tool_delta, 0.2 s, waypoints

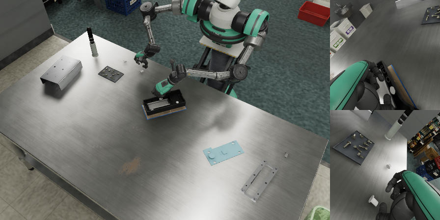R -162 1296 1439, 1 100 2, -77 0 64, 14, tips 17 26 106, 17 68 108, 6 43 74, -10 40 66, -22 39 60. L -26 1256 1149, -1 99 14, 96 -3 28, 18, tips 17 -24 106, 17 -70 107, 6 -43 74, -10 -40 66, -21 -39 59. Base. Camera 1349, 0 77 63, 100 1 0

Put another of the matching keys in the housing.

R499500506500500503499t500500500i500500500m500500500r500500500l500500499 L500500500500500500501t500500500i500500500m500500500r500500500l500500500 B500500500
